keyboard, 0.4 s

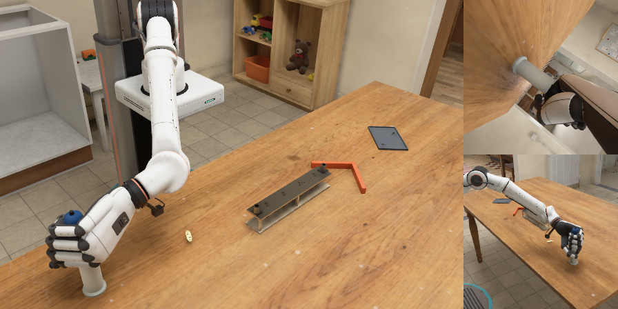R -366 605 584, -98 17 -4, 8 20 -98, 0, tips 49 91 146, 29 58 92, 8 56 91, -14 50 86, -32 47 83. Base. Camera 717, 1 55 84, 100 -1 0

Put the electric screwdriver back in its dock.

> z125 thumb -19 -92 25 index 3 87 72 middle -2 86 81 ring -4 85 88 little -9 75 73
